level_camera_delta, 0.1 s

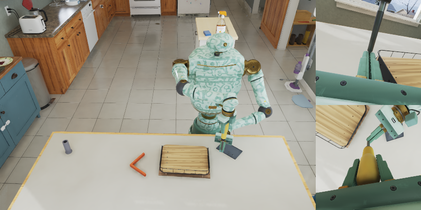R 349 1011 1081, 0 100 0, 75 0 66, 34. L 351 1191 1090, -33 6 -94, -94 0 33, 2. Base. Camera 1305, -2 60 80, 100 4 0

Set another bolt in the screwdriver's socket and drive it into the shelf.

R500504500500500500466 L500497500499500500501 B500500500
